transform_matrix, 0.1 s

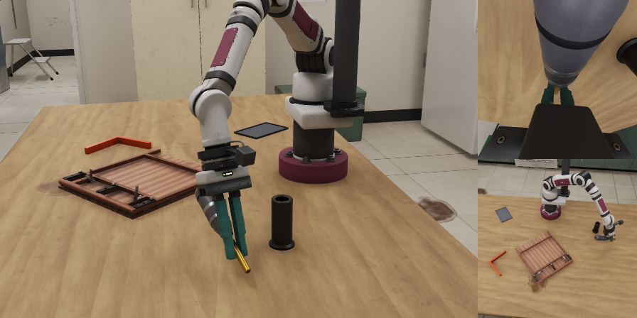R 256 460 808, -11 33 -94, -94 -34 -1, 10. Camera 360 1285 1254, -13 -94 -33, -99 14 -2
matrix: 0.321 -0.941 -0.110 0.256 -0.879 -0.339 0.335 0.460 -0.352 -0.011 -0.936 0.808; gripper: 0.010

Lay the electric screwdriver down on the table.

matrix: 0.317 -0.941 -0.120 0.256 -0.870 -0.339 0.359 0.460 -0.378 -0.009 -0.926 0.807; gripper: 0.000
